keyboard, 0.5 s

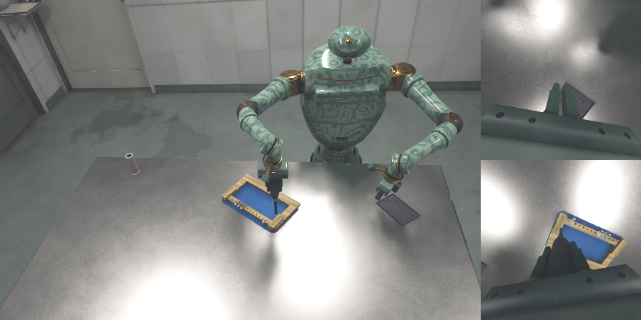R 17 1072 1025, 0 100 -1, -99 0 11, 35. L 443 1214 1073, -22 96 14, 62 3 78, 8. Base. Camera 1282, -7 66 74, 99 11 0

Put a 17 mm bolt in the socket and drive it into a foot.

R> x10 L> d33 f8 s17 i3 q30 l8
